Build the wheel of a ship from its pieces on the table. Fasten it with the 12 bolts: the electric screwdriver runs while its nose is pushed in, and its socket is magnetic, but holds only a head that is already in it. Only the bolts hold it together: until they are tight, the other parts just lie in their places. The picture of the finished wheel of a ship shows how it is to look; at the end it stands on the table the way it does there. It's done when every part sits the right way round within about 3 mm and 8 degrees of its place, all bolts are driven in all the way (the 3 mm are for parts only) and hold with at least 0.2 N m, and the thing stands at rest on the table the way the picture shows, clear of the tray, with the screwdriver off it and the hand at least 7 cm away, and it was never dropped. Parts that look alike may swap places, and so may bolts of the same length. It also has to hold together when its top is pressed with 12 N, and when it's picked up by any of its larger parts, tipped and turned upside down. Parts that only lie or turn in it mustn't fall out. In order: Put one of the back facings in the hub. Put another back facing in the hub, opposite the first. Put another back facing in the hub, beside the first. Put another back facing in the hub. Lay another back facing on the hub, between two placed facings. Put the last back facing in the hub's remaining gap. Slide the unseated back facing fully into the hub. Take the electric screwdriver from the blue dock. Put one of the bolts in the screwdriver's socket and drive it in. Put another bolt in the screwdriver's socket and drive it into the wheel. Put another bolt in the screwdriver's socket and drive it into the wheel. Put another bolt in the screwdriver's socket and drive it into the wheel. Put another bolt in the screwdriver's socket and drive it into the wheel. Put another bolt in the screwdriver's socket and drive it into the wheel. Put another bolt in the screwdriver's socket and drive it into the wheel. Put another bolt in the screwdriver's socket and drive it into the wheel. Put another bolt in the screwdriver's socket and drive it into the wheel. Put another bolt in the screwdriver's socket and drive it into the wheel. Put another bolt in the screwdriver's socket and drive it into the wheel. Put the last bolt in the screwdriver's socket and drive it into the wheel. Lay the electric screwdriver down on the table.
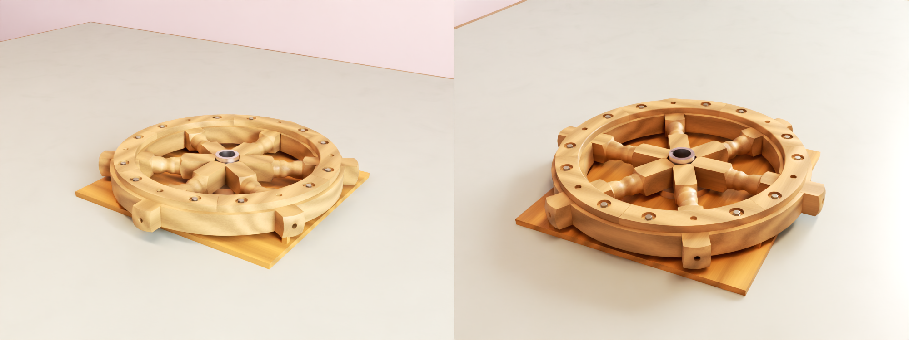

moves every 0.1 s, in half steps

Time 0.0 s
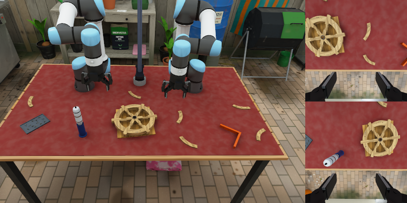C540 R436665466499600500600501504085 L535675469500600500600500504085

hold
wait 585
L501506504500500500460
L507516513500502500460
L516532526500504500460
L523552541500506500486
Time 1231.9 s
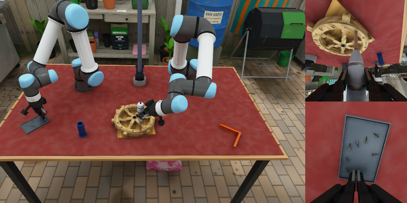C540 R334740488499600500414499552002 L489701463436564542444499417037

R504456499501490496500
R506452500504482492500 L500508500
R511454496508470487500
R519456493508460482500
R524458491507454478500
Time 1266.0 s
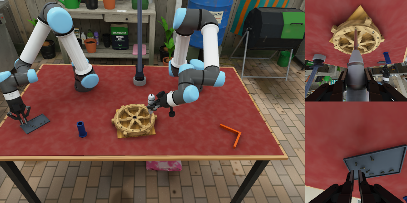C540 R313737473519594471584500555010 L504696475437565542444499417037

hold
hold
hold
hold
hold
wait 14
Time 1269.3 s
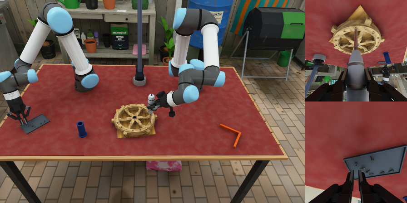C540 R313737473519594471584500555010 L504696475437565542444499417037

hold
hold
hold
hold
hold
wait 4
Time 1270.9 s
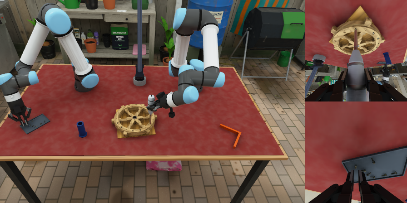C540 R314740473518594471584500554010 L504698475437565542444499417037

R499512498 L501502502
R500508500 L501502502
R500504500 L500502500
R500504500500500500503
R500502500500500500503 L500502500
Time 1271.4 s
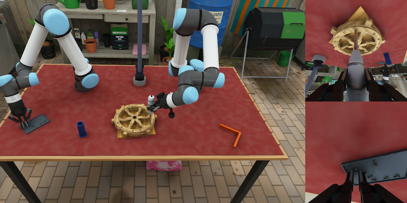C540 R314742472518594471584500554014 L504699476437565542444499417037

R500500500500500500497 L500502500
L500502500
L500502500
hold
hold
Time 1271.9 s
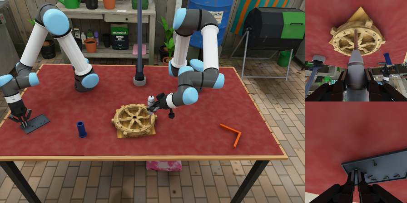C540 R314742473518594471584500554006 L504700476437565542444499417037

R499500503
R498500505
R496502506508500506500
R497502503522500513500
R497504503528500518500
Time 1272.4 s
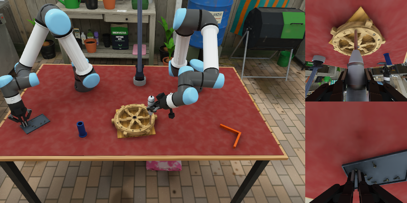C540 R313742473512597481584500554006 L504700476437565542444499417037

R498502505528500518500
R498502505528500518500
R497502503527500516500
R499502503519500510500
hold
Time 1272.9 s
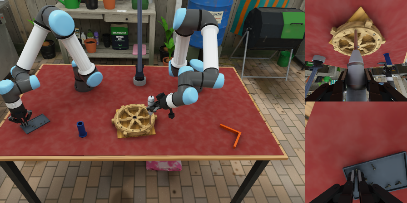C540 R312742474499600501584500554006 L503700476437565542444499417037

R500500500501500502500
hold
hold
R500500500
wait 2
R500500500500500500494
L499502498
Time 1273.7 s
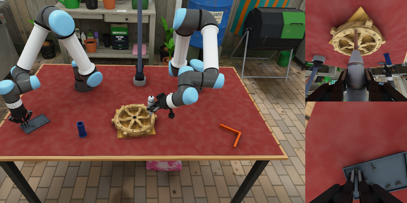C540 R312742474499600501584501554006 L504700476437565542444499417037

L499506498
L500508500
L502508499
L502510499
hold
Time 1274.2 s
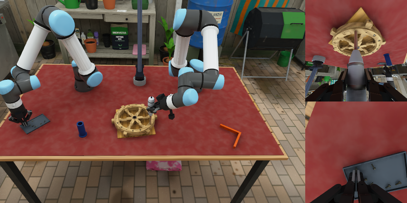C540 R312742474499600501584501554002 L504701475436564542444499417037

R500490500 L500508500
R501474497
R508450497502504495500
R516428497507508489500
R533420492514512480500
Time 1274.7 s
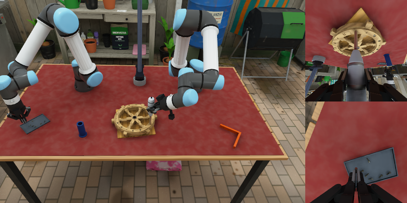C540 R313735474501600502585498552002 L504701475436564543444499417037

R554424491522518471500
R571436492527524467500
R582450492533526467500 L498506501
R590462491538524469500
R595472492541524471500
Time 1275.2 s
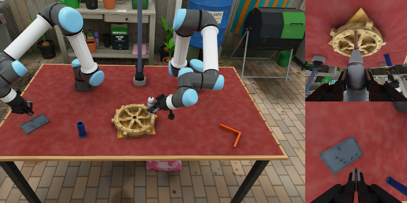C540 R334716472529593524589465528002 L503701475437565543444500417037

R597480491542524474500 L500506500
R600486490546524479500
R600488490547522483500
R598490490548522485500 L503506501
R597492491549520489500
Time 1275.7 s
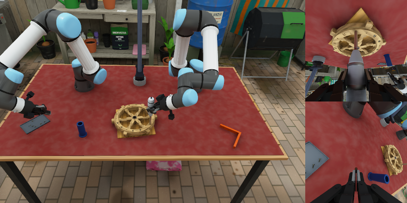C540 R360712470550572549585447491002 L504701475436565542444499417037

R599496492550518493500
R600496494552516496500
R597494493552514498500
R597494491553512500500
R595496492552512503500
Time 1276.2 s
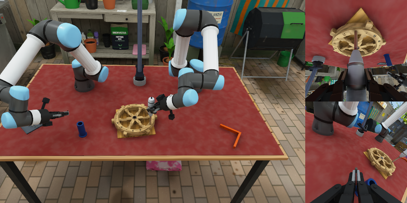C540 R387710468558543569581460457002 L504702475436564542444499417037

R594496496551510507500
R594496501552508509500
R586496508550506510500
R570498513544504510500
R550500516532502508500 L500506500
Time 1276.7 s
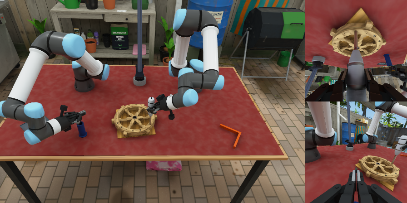C540 R410709469560516578580492441002 L504702475436564542444499417037

R533502516521502505500
R517502511511502502500
L501506502
R501500502
hold
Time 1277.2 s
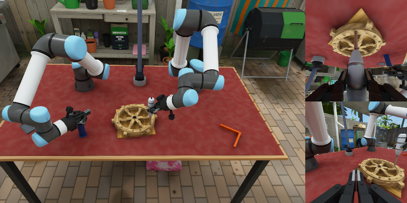C540 R414709472560509579580500439002 L504702475436564542445499417037

hold
hold
hold
hold
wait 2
L500502500
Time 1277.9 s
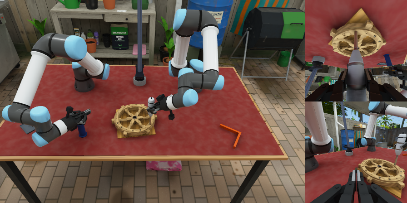C540 R414709472560510579580500440002 L504702475436565542444499417037

L500500500
L500498500499498498500
L501498502498494501500
L501498502498492501500
L500496500
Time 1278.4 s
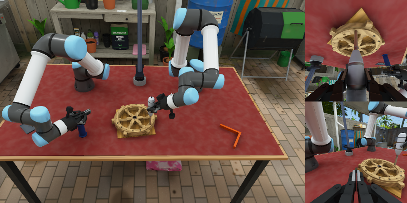C540 R414709472560510579580500440002 L504701476435565539447498415037

L500492500500496500500
L500490500500494500500
hold
hold
hold
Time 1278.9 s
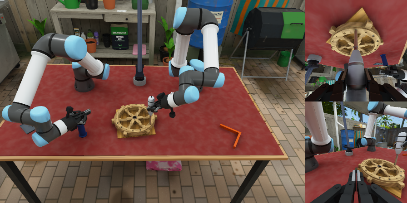C540 R414709472560510579580500440002 L504700476434565537450498414037

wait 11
L500492500
L499476498
L492460496499498498500
L477446495499498496500
L456440496500496494500
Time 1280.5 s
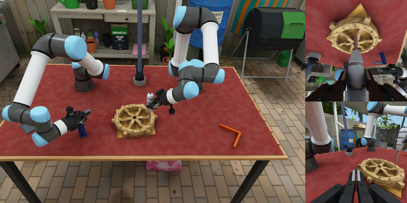C540 R414709472560510579580500440002 L501692475434566536451499413037

L432442501499492492500
L413448501497490491500
L406454499495488491500
L403460496495484491500
L401464495495482493500
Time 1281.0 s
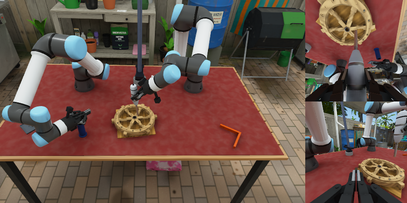C540 R414709472560510579580500440002 L478679475438573529459501409037

L402468494495482498500
L404468498494482500500
L403468501494480502500
L404470498497480503500
L403470496498480507500
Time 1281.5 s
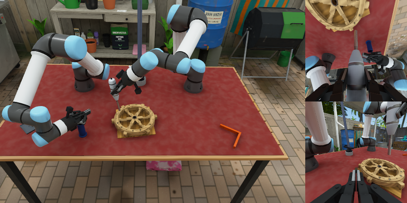C540 R414709472560510579580500440002 L452671474436575516475499403037

L399468498497482510500
L397470498498482511500
L401476497500484513500
L408484499503484514500
L423494498503486514500
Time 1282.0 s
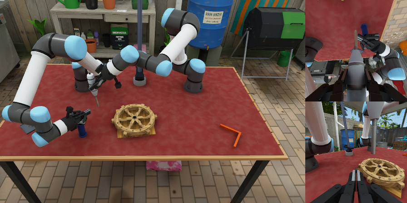C540 R414709472560510579580500440002 L425664474429570506491499400037

L444504497500490513500
L465516498501494508500
L485518499500496506500
L496510499
hold
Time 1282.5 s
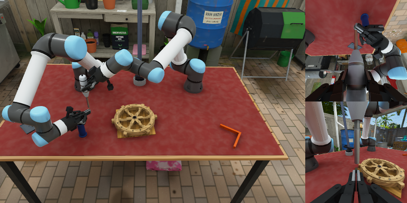C540 R414709472560510579580500440002 L416667473424565502496499400037

hold
hold
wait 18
L501502502
L501508504
L501512504
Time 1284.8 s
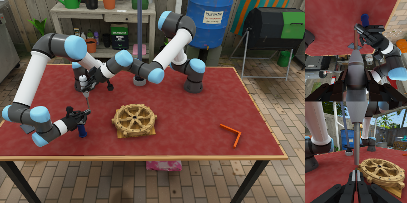C540 R414709472560510579580500440002 L416668474424565502496499400037

L501510502
L501508502
L501504502
L500502500
L502502499
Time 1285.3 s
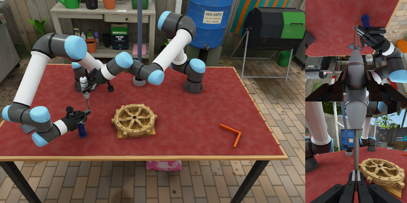C540 R414709472560510579580500440002 L416670474424565502496499400037

L502504499
R500498500
L500502500499496498500
R500498500 L500502500499488498500
L500502500499480498500
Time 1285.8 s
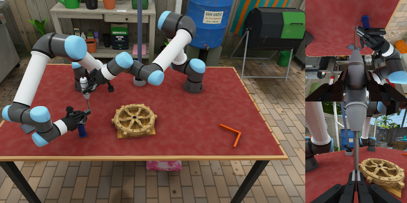C540 R414709471560510579580500439001 L416671474424565499500499400037

L501498497498476501500
L501498497498472501500
L499498498498470501500
L498500501496478501500
L500500500498488501500
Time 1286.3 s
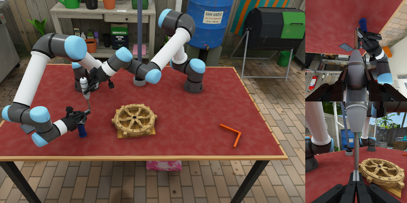C540 R414709471560510579580500440000 L416671474427565482524499403037

R500500500 L500498500500500500500
hold
hold
hold
hold
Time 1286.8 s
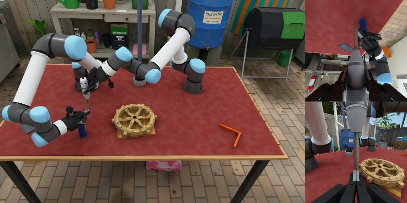C540 R414709471560510579580500440000 L416671474427566482524499403037

R500498500
hold
L500498500498500501500
L500500500498498501500
hold
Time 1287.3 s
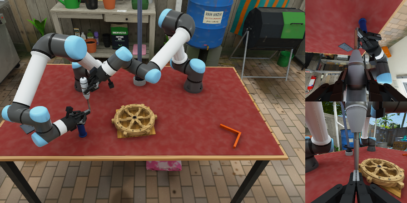C540 R414709471560510579580500440000 L416671474427565481524499403037

hold
L500498500498500501500
hold
hold
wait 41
R500502500500500500514
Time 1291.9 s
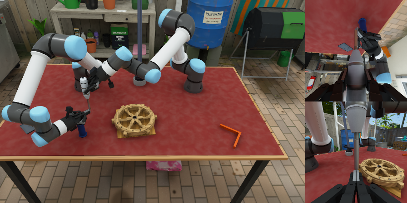C540 R414709471560510579580500440000 L416671474427565481525499403037

R500502500500500500504
R496500495 L502494499
R484500485498500501500 L509484501
R466502476492500501500 L527480505499502498500
R442506474484500502500 L557492505499506492500
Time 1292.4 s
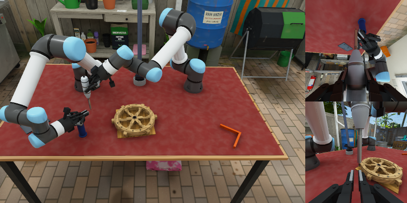C540 R412709469560511579580499440010 L418669474427565480524498403037

R419508480474502505500 L582506505497512486500
R403510490465502508500 L596514506498518482500
R396508499458502513500 L601516511499522479500
R391510509455502516500 L607518513501524478500
R392512513455502518500 L605518514503526480500
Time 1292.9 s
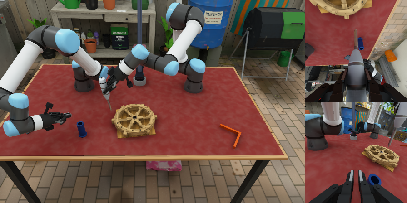C540 R384712466560541569579485441010 L444673477435576490507493400037

R393512510457500522500 L601518515504528482500
R392512507456500526500 L601518515505530485500
R393510509457502528500 L599518516507532489500
R393510510459502529500 L599518516510532492500
R390514512461502533500 L602520512511532496500
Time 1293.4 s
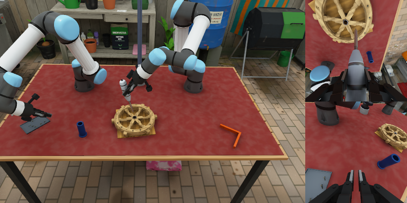C540 R355715469548575545581480446010 L471678481444582510479498402037

R390522512463502534500 L601520511511532502500
R393528510466504535500 L600524511511530507500
R398536511467504537500 L596526513510528511500
R406546510469506539500 L591534510512528515500
R422556509472506540500 L577540509511524519500
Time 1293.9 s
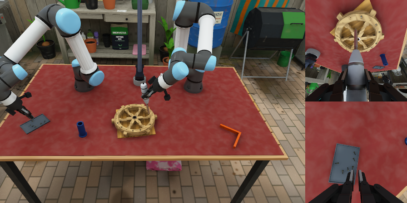C540 R326724471523596517584489447010 L497686484442575532454502411037

R447558506475506538500 L558542509509520520500
R467554503480506533500 L541538507506514517500
R484542502487504524500 L524532502504510511500
R496528499492502513500 L511522500502506506500
L503510501501502502500
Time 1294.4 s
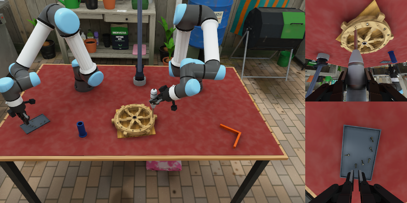C540 R318736472500600501583500444010 L507695486437565542444499417037

hold
hold
hold
hold
hold
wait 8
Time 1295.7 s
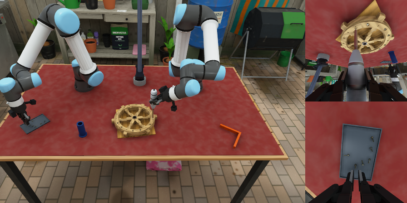C540 R318737472500600501583501444010 L507696486437565542444499417037

hold
hold
hold
hold
hold
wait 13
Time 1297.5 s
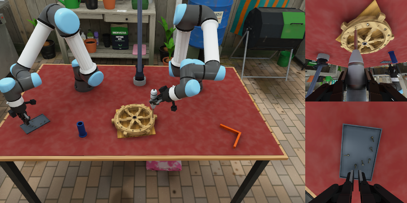C540 R318737472500600501583501444010 L507696486437565542444499417037

hold
hold
hold
hold
hold
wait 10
